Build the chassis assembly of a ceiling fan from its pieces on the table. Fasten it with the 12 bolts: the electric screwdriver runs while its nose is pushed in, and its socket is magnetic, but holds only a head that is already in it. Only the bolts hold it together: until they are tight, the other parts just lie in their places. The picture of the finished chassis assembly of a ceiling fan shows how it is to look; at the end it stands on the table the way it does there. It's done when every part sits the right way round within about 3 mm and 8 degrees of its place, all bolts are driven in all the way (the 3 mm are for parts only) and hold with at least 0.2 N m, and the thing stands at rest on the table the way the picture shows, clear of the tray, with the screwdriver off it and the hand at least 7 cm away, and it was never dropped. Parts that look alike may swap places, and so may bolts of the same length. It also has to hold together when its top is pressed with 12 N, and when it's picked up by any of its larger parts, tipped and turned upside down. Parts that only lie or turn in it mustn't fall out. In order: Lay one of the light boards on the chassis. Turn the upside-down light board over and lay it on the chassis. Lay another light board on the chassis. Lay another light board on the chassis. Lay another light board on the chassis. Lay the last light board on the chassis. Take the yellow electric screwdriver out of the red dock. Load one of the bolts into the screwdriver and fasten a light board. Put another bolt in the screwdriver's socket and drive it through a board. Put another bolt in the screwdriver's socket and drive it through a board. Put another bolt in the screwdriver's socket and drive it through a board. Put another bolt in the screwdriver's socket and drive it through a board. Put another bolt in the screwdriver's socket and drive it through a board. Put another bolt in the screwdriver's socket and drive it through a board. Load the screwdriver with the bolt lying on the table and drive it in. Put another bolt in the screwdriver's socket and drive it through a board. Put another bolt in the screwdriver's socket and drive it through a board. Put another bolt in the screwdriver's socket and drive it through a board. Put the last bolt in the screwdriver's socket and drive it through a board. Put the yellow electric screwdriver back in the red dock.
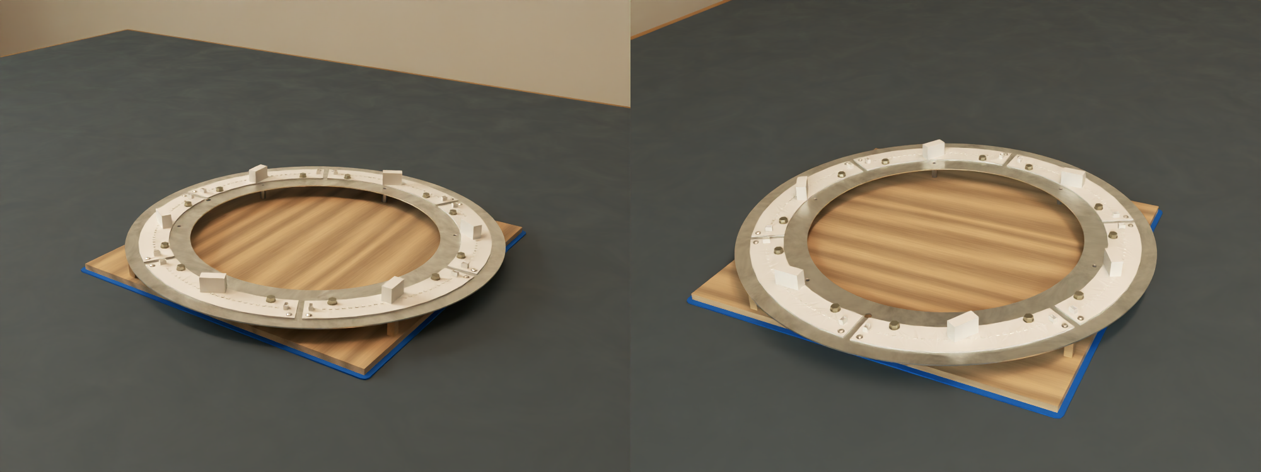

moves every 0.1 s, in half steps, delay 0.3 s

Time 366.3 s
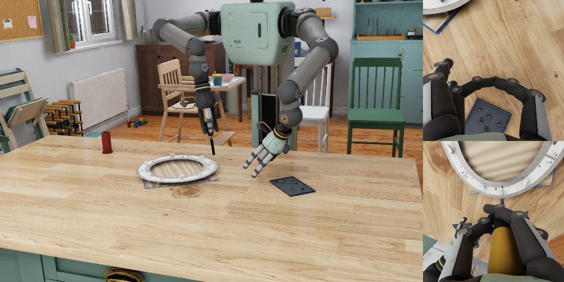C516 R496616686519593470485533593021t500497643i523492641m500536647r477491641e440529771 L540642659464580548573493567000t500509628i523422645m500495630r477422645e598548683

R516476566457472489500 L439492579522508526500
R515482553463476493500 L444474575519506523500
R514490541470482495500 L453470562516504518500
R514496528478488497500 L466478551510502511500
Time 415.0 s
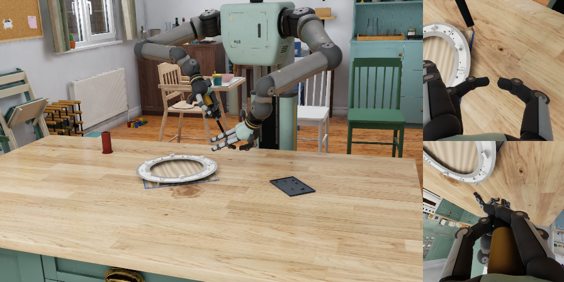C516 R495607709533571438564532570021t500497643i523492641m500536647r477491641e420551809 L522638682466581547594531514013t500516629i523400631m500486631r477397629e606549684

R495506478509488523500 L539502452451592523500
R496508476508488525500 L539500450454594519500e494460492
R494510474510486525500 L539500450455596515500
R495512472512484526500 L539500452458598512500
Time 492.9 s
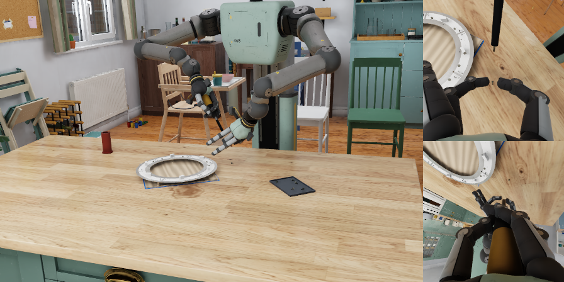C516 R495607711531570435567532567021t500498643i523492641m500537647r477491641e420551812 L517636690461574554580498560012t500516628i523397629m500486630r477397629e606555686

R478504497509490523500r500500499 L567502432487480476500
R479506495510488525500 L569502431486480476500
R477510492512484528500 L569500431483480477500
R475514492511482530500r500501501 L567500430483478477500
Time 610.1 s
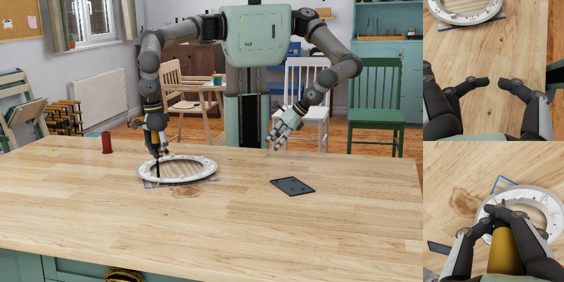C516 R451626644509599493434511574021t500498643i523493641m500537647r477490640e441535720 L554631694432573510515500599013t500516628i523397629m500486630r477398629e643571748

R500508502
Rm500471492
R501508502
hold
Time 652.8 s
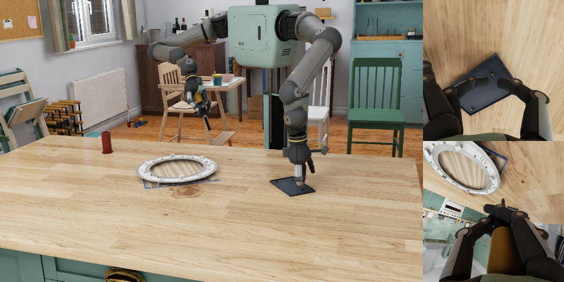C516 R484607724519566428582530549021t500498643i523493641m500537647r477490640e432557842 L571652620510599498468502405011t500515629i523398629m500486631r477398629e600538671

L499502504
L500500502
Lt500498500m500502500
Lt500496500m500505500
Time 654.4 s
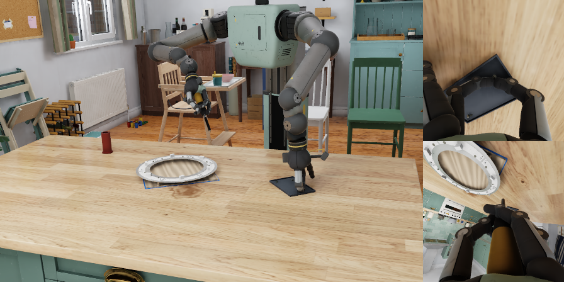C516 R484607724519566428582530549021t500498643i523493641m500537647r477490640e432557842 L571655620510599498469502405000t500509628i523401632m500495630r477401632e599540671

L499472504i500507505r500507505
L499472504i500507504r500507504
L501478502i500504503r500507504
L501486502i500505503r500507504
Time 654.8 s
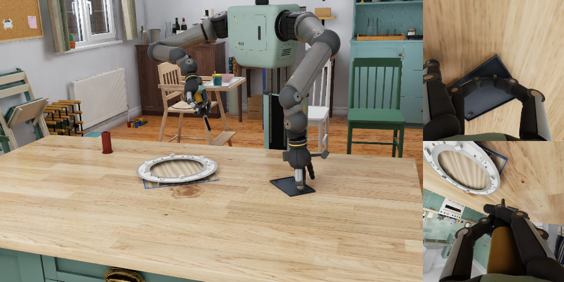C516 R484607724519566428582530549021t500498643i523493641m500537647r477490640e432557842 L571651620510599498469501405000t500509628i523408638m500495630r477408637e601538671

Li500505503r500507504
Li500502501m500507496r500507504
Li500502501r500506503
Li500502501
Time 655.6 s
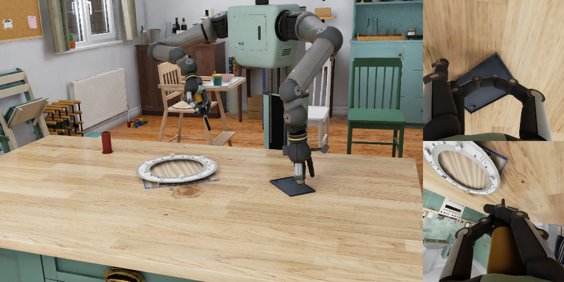C516 R484607724519566428582530549021t500498643i523493641m500537647r477490640e432557842 L571649620510599498469502405000t500509629i523417643m500495630r477422645e602536671

R472494512504498507500 L485474519501492502500
R459494516506496510500 L474470530503486503500
R445492521509494513500e491464512 L460474546509476504500i500501500
R432492526511494515500 L446480559515464508500
R423492526510494517500 L435488570519452507500i500501500
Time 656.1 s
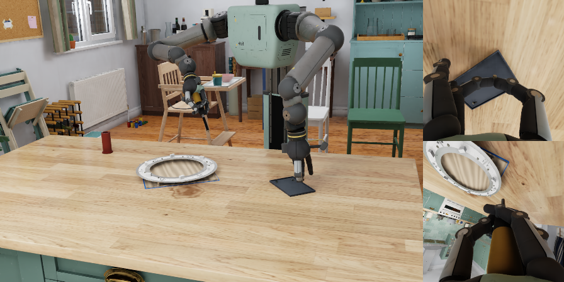C516 R480606726517568429580532550021t500498643i523493641m500537647r477490640e431554844 L569645622509600499473502404000t500509629i523418644m500495630r477422645e603534671

R420494529512492517500 L433496578521448505500i500503501
R421490527514492518500 L429496577522446503500
R419488527514492518500 L429498577524446502500
R423490526513490516500 L429500575527448501500
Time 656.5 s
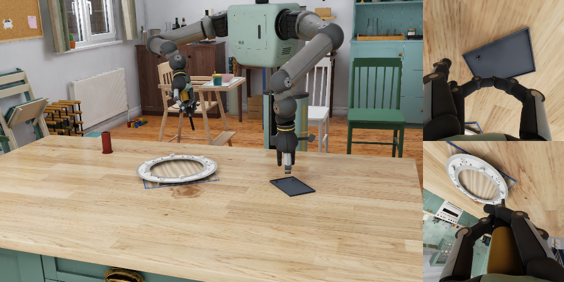C516 R463605731512576436573537558021t500498643i523493641m500537647r477490640e429547848 L554642637502599514506514401000t500509629i523420644m500495630r477422645e601535671

R423490528512490517500 L429500577528446497500
R422490530514492518500 L429500579528446495500e465522501
R423490528515492516500 L429500577529450493500
R423490526513490516500 L431500576531450491500
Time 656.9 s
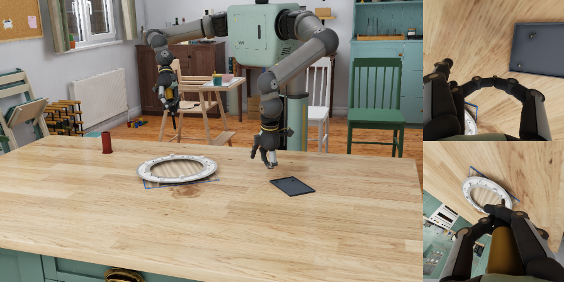C516 R447604736507582443564540565021t500498643i523493641m500537647r477490640e428540850 L541642652494595530539529413000t500509629i523422645m500495630r477422645e596540671

R425490527515490516500 L432502574532450487500
R425490528515490516500 L431502576534452486500
R425490527515490516500 L431500576533454486500
R425490527515490516500e498474485 L431500576534456482500
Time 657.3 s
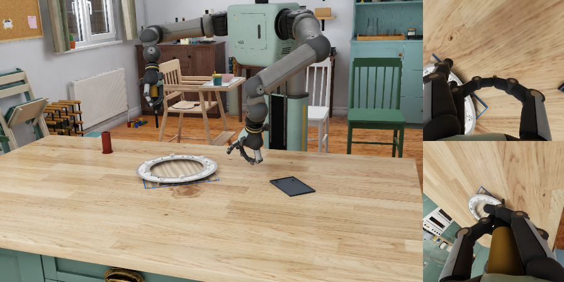C516 R428602743499589454553540575021t500498643i523493641m500537647r477490640e427535850 L523642670485586548574542448000t500509629i523422645m500495630r477422645e589546673

R425488527515490516500 L431498577536458480500
R423492528515490514500 L431494577538458479500
R421492527515490514500 L433490578537460476500e460536519
R423492526515490514500 L433490578537462474500
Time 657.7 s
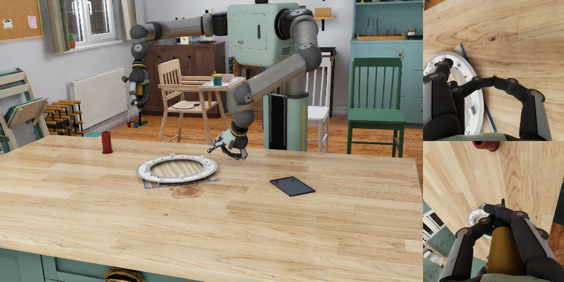C516 R413601748493592461544538582021t500498643i523493641m500537647r477490640e427530848 L509643684479576561590540481000t500509629i523422645m500495630r477422645e581555676

R430490526515490514500 L433490578539464475500
R441490522514492512500 L439488569537470476500
R451492521512494509500 L445484562533476477500e457520522
R466492514508496508500 L462500546523482483500
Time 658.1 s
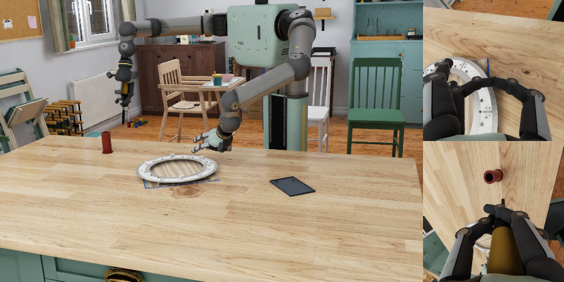C516 R395600753487595471533532589021t500498643i523493641m500537647r477490640e427527844 L494641701472562573596523518000t500509629i523422645m500495630r477422645e574563681

R479494509505498505500 L476524529515488489500
R491496504 L490526516510494494500
R500496502 L499510506502498499500
hold
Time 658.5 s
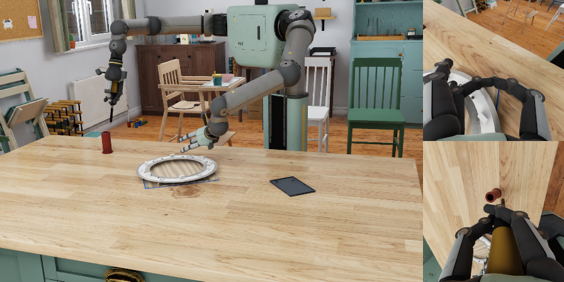C516 R385599757482596477527527592021t500498643i523493641m500537647r477490640e427525841 L482641714467549581593501537000t500509629i523422645m500495630r477422645e566568685

hold
hold
hold
B500500504
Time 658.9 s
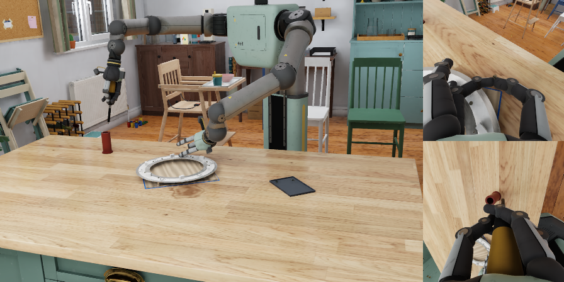C516 R384599758481596478527527592021t500498643i523493641m500537647r477490640e427525841 L481643714467549581593500538000t500509629i523422645m500495630r477421645e565569686

Lm500506497 B500500515
B500500529
B500501543
Lt500496497 B500501554
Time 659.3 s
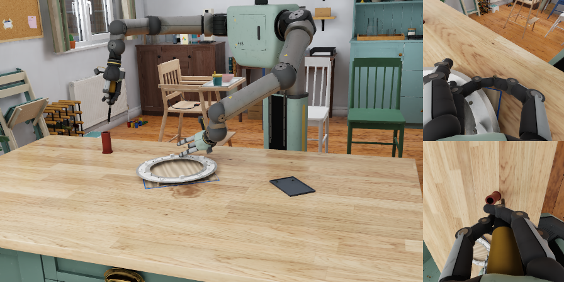C516 R385599755482596477526527593021t500498643i523493641m500537647r477490640e426525838 L483643713465549580592500539000t500509629i523422645m500495630r477420644e567569686

B499501563
B499501569
B500501573
B500501574
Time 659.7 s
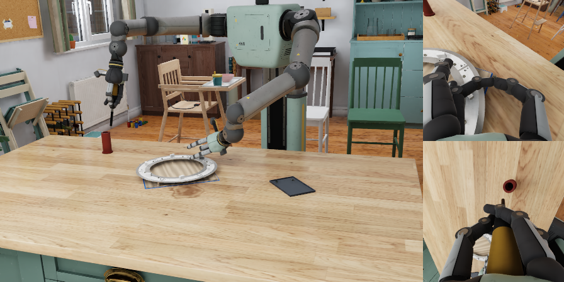C516 R395599731485596475513527595021t500498643i523493641m500537647r477490640e424525816 L497643702455549575586500551000t500509629i523422645m500495630r477422645e587569688

B499501570
B500501564
B500501555
B500501544
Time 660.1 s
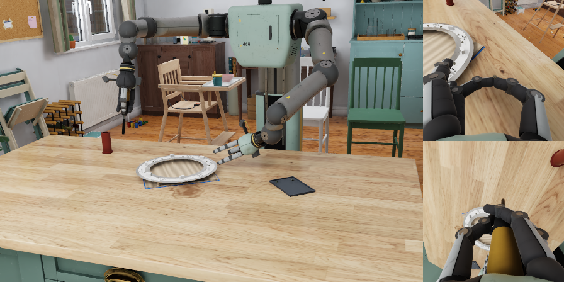C516 R417599695491596472492527596021t500498643i523493641m500537647r477490640e428525785 L523643690440549564573500569000t500509629i523422645m500495630r477421645e614569695

B500500531
B500500518
hold
hold
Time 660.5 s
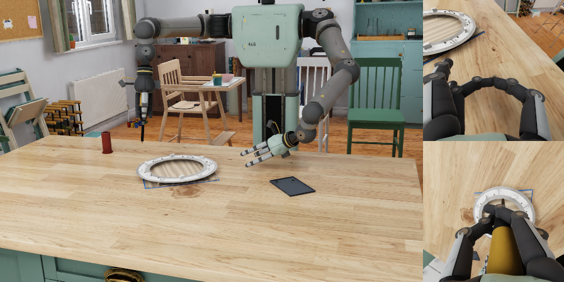C516 R438599674495596471478527594021t500498643i523493641m500537647r477490640e433525766 L543643684431549553561500579000t500509629i523422645m500495630r477422645e630569702

hold
hold
hold
hold
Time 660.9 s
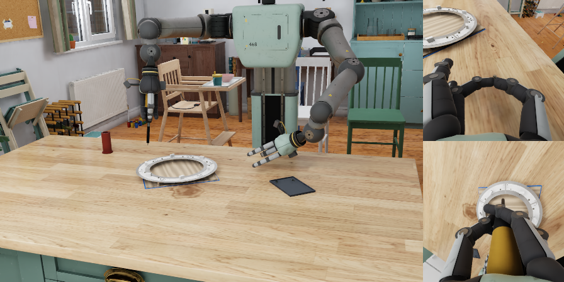C516 R440599671496596471476527593021t500498643i523493641m500537647r477490640e433525765 L546643684430549552560500580000t500509629i523422645m500495630r477422645e632569703

hold
hold
hold
hold
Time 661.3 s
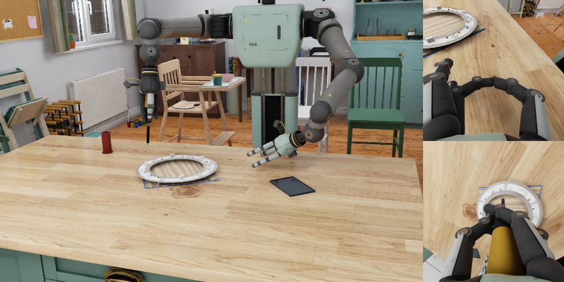C516 R440599671496596471476527593021t500498643i523493641m500537647r477490640e433525765 L546643684430549552560500580000t500509629i523422645m500495630r477422645e631569703

hold
R501498502
R501506504
R499516506
R494534507
R492550506
R490556508
R490554508
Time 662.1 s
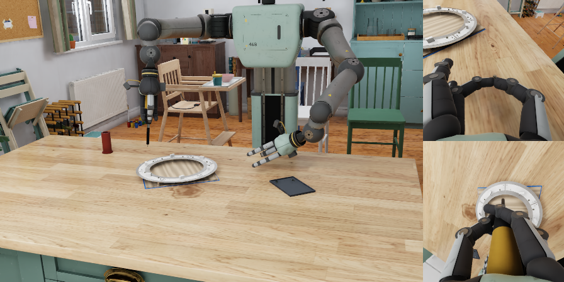C516 R439602672496596471476527593021t500498643i523493641m500537647r477490640e433527765 L546643684430549552560500580000t500509629i523422645m500495630r477422645e631569703

R492540508500500502500
R496522507
R501508504
hold
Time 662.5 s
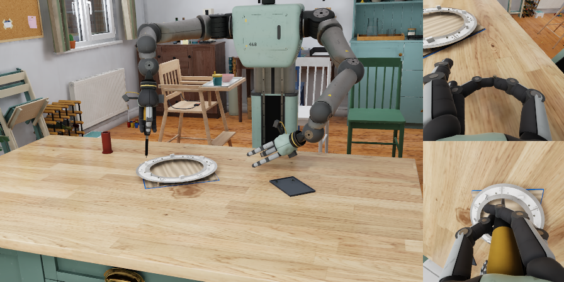C516 R437616673495596471476527593021t500498643i523493641m500537647r477490640e433533766 L546643684430549552560500580000t500509629i523422645m500495630r477422645e631569703

hold
hold
hold
hold
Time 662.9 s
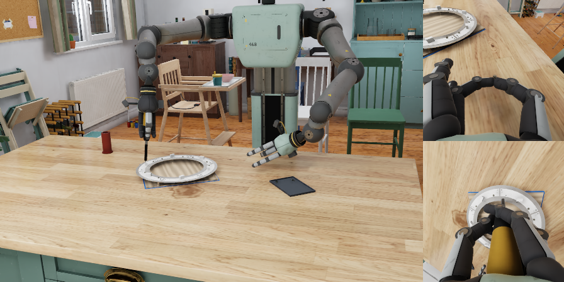C516 R436617673495596471476527593021t500498643i523493641m500537647r477490640e433533766 L546643684430549552560500580000t500509629i523422645m500495630r477422645e631569703

R501496502
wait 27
R501498502
R499504504
R497510503
R493516504
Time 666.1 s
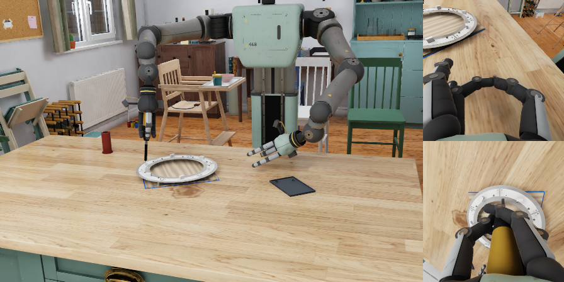C516 R436617673495596471476527593021t500498643i523493641m500537647r477490640e433533766 L546643684430549552560500580000t500509629i523422645m500495630r477422645e631569703

R492518506500498500500
R494516507
R497508503
R501504502
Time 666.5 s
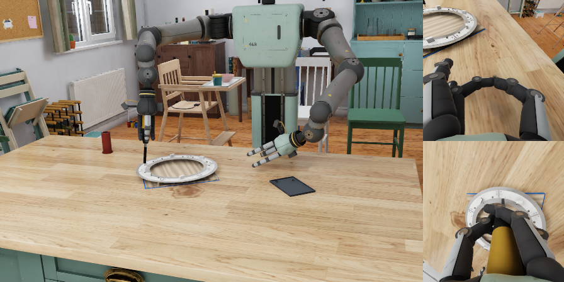C516 R434622674495596471475527593021t500498643i523493641m500537647r477490640e433535766 L546643684430549552560500580000t500509629i523422645m500495630r477422645e631569703

R502502500
R501502502
R501500502
hold
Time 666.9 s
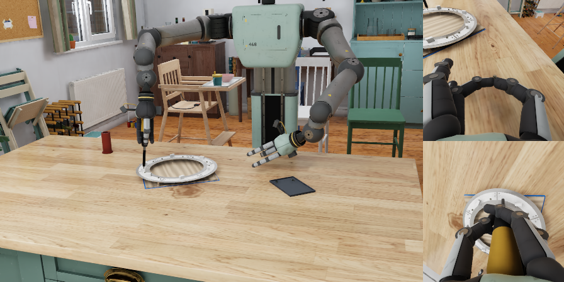C516 R434623673495596471475527593021t500498643i523493641m500537647r477490640e433536766 L546643684430549552560500580000t500509629i523422645m500495630r477422645e631569703

hold
hold
hold
hold
hold
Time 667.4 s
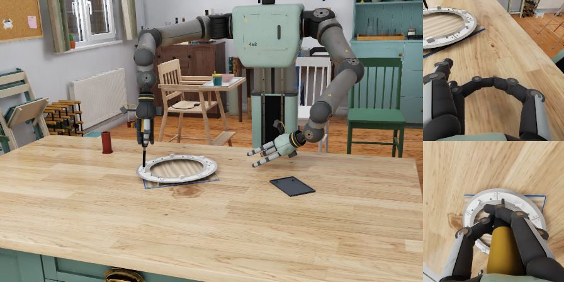C516 R434624673495596471475527593021t500498643i523493641m500537647r477490640e433536766 L546643684430549552560500580000t500509629i523422645m500495630r477422645e631569703

R502500507
R504500509
hold
R505500505
R505496505
R503496505502500499500
R499496498509500496500
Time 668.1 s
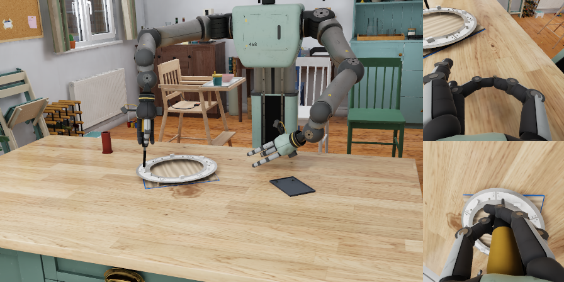C516 R434624675495596471475527593021t500498643i523493641m500536647r477490640e432536767 L546643684430549552560500580000t500509629i523422645m500495630r477422645e631569703

R494496490517500492500
R494498484519500490500
R496500484519500490500
R495502486518500492500
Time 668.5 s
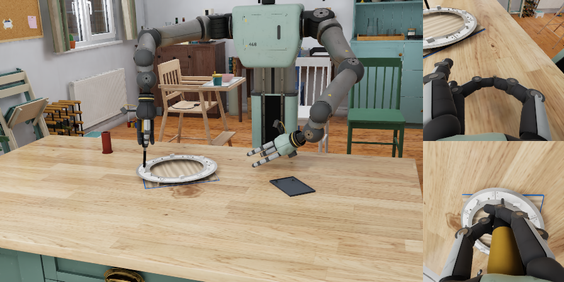C516 R434624674497597474475524594021t500497643i523492641m500536647r477490640e435536763 L546643684430549552560500580000t500509629i523422645m500495630r477422645e631569703

R495498488516500494500
R498494493e564496444
R500494500502502499500
R501494504
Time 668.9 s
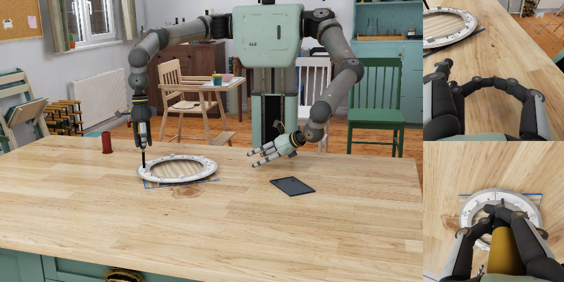C516 R432625670504599487476513596021t500497643i523492641m500536647r477490640e449535747 L546643684430549552560500580000t500509629i523422645m500495630r477422645e631569703

hold
hold
hold
hold
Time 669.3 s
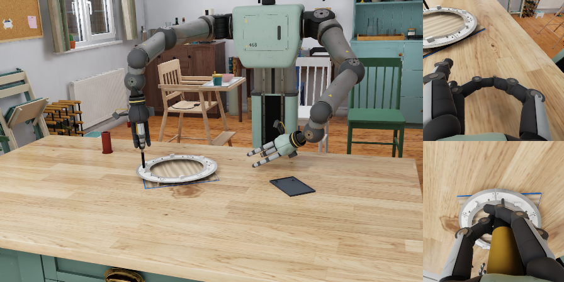C516 R432624669505599490477511597021t500498643i523492641m500536647r477490640e452534745 L546643684430549552560500580000t500509629i523422645m500495630r477422645e632569703

hold
R503500505
R503506505
R505510505i500500501
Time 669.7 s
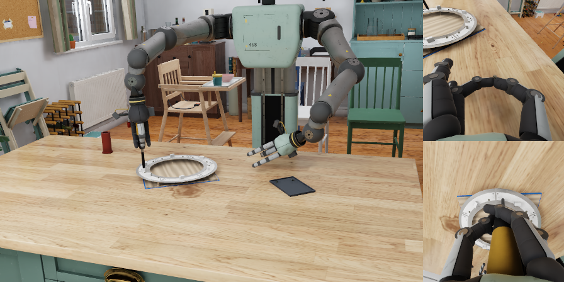C516 R432625669505599490477511597021t500498643i523492641m500536647r477490640e452534745 L546643684430549552560500580000t500509629i523422645m500495630r477422645e632569703

R505512505
R505510505t500517490
R504510507i500499499 Lt500495496
hold
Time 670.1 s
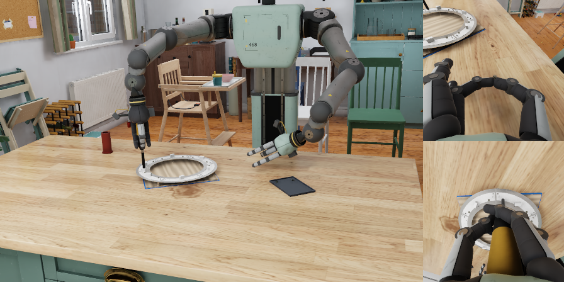C516 R432625669505599490477511597021t500498643i523493641m500536647r477490640e453535744 L546643684430549552560500580000t500509629i523422645m500495630r477422645e632569703

R500510506
Lm500505498
hold
R501510504
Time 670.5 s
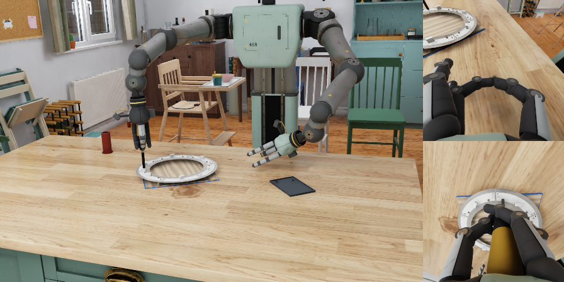C516 R432626669505599490477511597021t500498643i523492641m500536647r477490640e452535744 L546643684430549552560500580000t500509629i523422645m500495630r477422645e632569703

hold
R503510505
R505510505
hold
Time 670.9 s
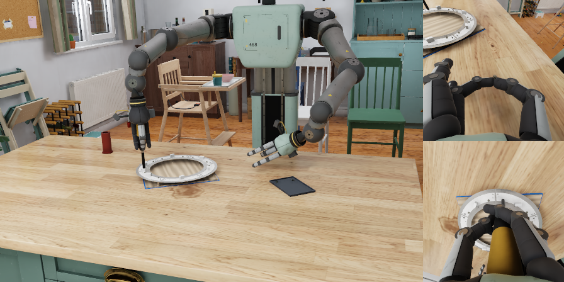C516 R432626669505599490477511597021t500498643i523492641m500536647r477490640e453536744 L546643684430549552560500580000t500509629i523422645m500495630r477422645e631569703

R502510507
R500510506500500500500
hold
R502510507502500500500
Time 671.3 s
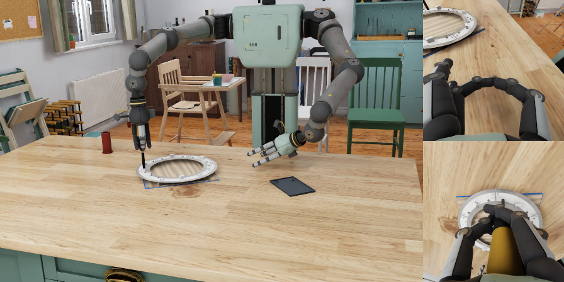C516 R432626669505599490477511597021t500498643i523492641m500536647r477490640e453536744 L546643684430549552560500580000t500509629i523422645m500495630r477422645e631569703

hold
R502510507
R500512508
R500510508502500500500
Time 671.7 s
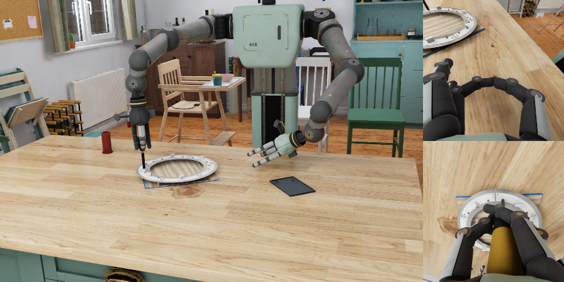C516 R432626669504600491477510597021t500498643i523492641m500536647r477490640e455536743 L546643684430549552560500580000t500509629i523422645m500495630r477422645e632569703

hold
R502512509502500500500i500501500
R502510509502500500500
hold
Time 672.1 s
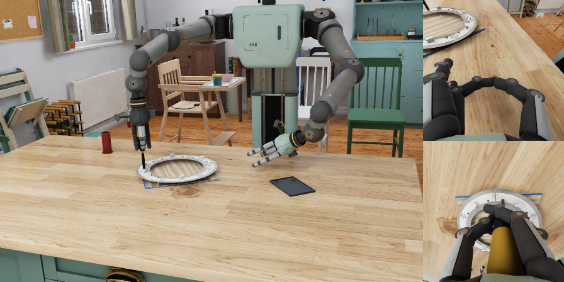C516 R432627669504600492477509597021t500498643i523492641m500536647r477490640e456536742 L546643684430549552560500580000t500509629i523422645m500495630r477422645e632569703

R499510510
R499512510
hold
Ri500502502
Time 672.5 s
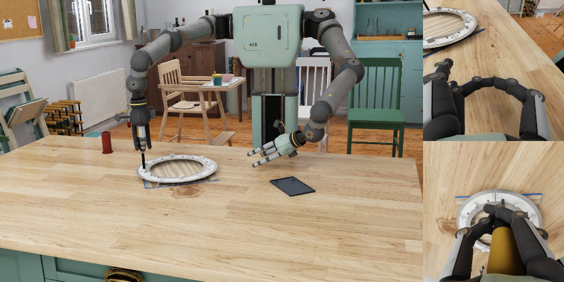C516 R432627669504600492477508597021t500498643i523492640m500536647r477490640e457536741 L546643684430549552560500580000t500509629i523422645m500495630r477422645e632569703

hold
Ri500501501
hold
hold
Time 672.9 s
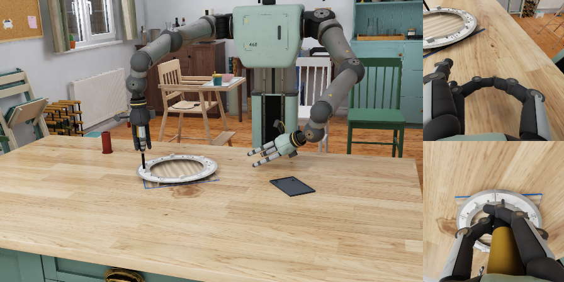C516 R432627669504600492477509597021t500498643i523492641m500536647r477490640e458537741 L546643684430549552560500580000t500509629i523422645m500495630r477422645e632569703

hold
Re495494503
hold
R499506510t500511494i500504502m500476494r500503502
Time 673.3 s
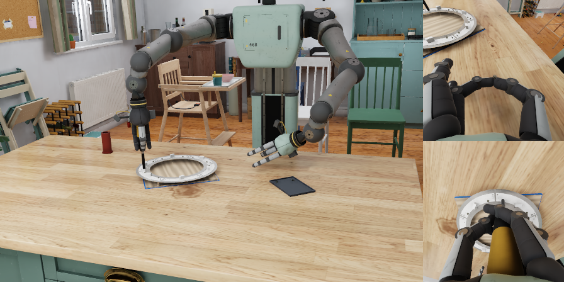C516 R432627669504600492477508597021t500498643i523492641m500536647r477490640e458537741 L546643684430549552560500580000t500509629i523422645m500495630r477422645e631569703

R499498510t500506497i500506503m500479495r500505503
R499496510t500504498i500508504m500481497r500507504
Rt500503499i500508504m500483497r500506503
R501504511504500501500t500502499i500508504m500485498r500505502
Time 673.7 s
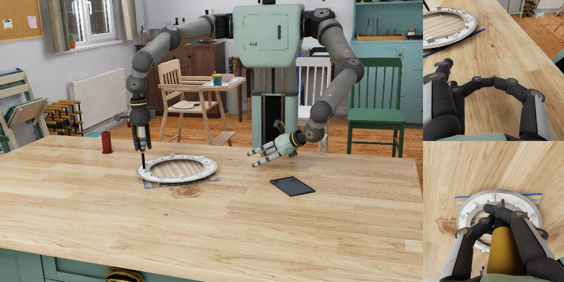C516 R432626669504600492477508597022t500497643i523493641m500536647r477492641e456534742 L546643684430549552560500580000t500509629i523422645m500495630r477422645e631569703

R502506509506500501500t500502499i500508503
R502508509508500502500t500502499i500508503m500487498r500503501
R502506509507500504500m500488498
R502504509507500504500m500489499
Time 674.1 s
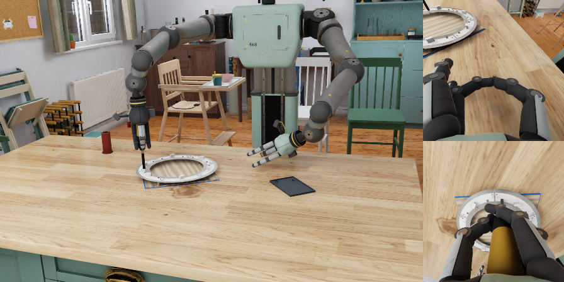C516 R432626669504600494477507597023t500495644i523495643m500535647r477498644e458534740 L546643684430549552560500580000t500509629i523422645m500495630r477422645e631569703

R504504509508500502500t500503499i500504502m500491499r500501501
R504504507508500502500i500501500
R504504509508500502500i500499499
R503506511506500501500m500493499
